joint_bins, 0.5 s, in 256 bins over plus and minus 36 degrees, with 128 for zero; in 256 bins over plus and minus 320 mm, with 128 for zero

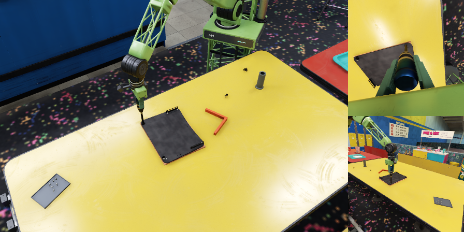R joints 9 49 81 0 49 29, 985 -151 918, 1 -1 -100, -61 -79 0, 36. Torso joints 630. Base. Camera 1854 472 1971, -61 -31 -73, -42 91 -3

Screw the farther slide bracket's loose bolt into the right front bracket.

128 128 128 128 128 128 0 128 128 128 128
